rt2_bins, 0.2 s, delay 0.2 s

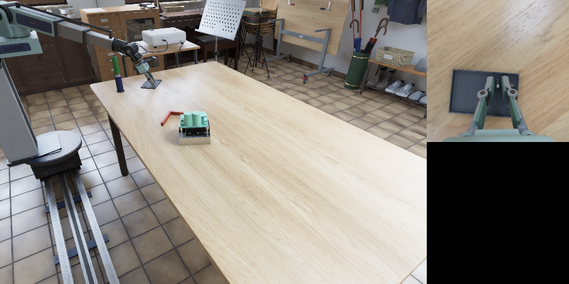R 695 -534 788, 39 -26 -88, -55 -84 0, 15. Base. Camera 148 -2153 1428, 44 71 -55, 85 -52 1

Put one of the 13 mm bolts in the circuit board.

0 128 128 128 128 128 128 214 128 128 128
